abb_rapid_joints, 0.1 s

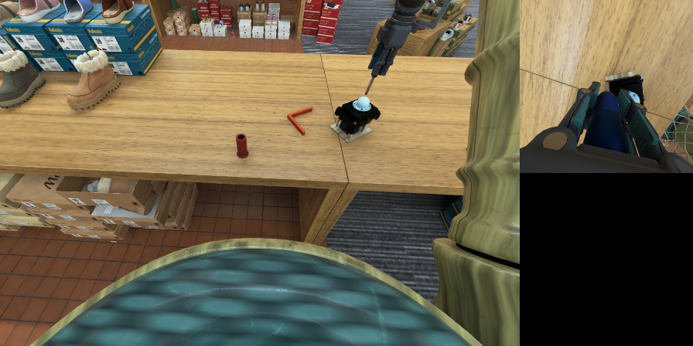R joints 127 5 -14 63 10 -64 70, 943 -396 238, 2 2 -100, -100 -5 -2, 31. Torso joints 577. Base. Camera 124 3 656, 59 3 -81, 6 -100 0
MoveAbsJ [126.5,5.5,-13.7,62.6,10.2,-63.7,70.2], vmax, fine, tool0;
g_MoveTo 31.3;
Set_torso [577.4];
Set_base [0.0,0.0,0.0];

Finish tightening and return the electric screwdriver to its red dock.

MoveAbsJ [126.6,5.5,-13.7,62.7,10.2,-63.7,70.2], vmax, fine, tool0;
g_MoveTo 0.0;
